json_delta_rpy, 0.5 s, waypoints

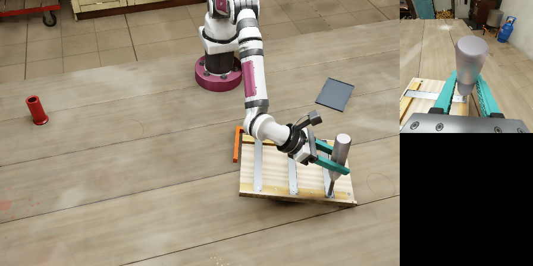R 573 134 917, 30 83 -47, 94 -34 0, 36. Camera 1045 -352 1668, -65 18 -74, 26 97 0

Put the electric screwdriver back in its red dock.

{"arm": {"position": {"x": -12.1, "y": -32.8, "z": -3.2}, "rotation": {"roll": 14.1, "pitch": -4.9, "yaw": -0.4}, "grip": 0.00}}
